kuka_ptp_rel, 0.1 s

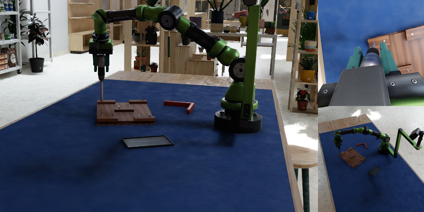R joints 1 53 -23 47 -21 88 34, 579 -156 163, 8 -27 -96, -96 -27 -1, 37. Camera -34 1545 434, 20 -95 -23, -98 -21 2

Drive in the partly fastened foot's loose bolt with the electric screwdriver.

PTP_REL {A1 0.02, A2 -0.02, A3 -0.02, A4 -0.15, A5 -0.06, A6 0.20, A7 -0.11}
GRIP(0.0)
